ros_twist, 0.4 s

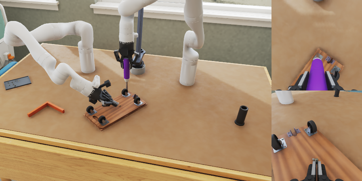R 430 -38 48, -27 72 -64, 94 35 0, 2. L 278 -3 199, 0 -2 -100, 0 100 -2, 36. Camera 1430 303 868, -80 -18 -57, -22 98 0

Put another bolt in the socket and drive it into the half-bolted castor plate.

right_twist: {linear: {x: -0.001, y: 0.001, z: -0.028}, angular: {x: 0.00, y: 0.00, z: 0.00}}
right_gripper: {position: 0.000}
left_twist: {linear: {x: 0.000, y: 0.000, z: -0.001}, angular: {x: 0.00, y: 0.00, z: 0.00}}
left_gripper: {position: 0.027}
